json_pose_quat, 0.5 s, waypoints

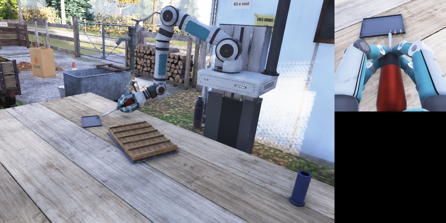R 367 -475 825, 81 -44 -40, -54 -28 -79, 19, tips 0 -19 145, 17 -6 145, 10 14 145, -10 14 145, -17 -6 146. Base. Camera 1223 552 1293, -73 -59 -34, -64 77 5
{"arm": {"position": [0.367, -0.475, 0.825], "rotation": [0.148, -0.601, 0.581, -0.529], "gripper": 0.019, "thumb": [0.000, -0.019, 0.145], "index": [0.017, -0.006, 0.145], "middle": [0.010, 0.014, 0.145], "ring": [-0.010, 0.014, 0.145], "little": [-0.017, -0.006, 0.146]}, "base": [0.000, 0.000, 0.000]}

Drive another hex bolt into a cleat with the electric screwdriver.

{"arm": {"position": [0.370, -0.479, 0.825], "gripper": 0.005, "thumb": [0.002, 0.003, 0.130], "index": [-0.013, 0.001, 0.123], "middle": [-0.003, -0.006, 0.130], "ring": [0.006, -0.012, 0.123], "little": [0.012, 0.000, 0.126]}}
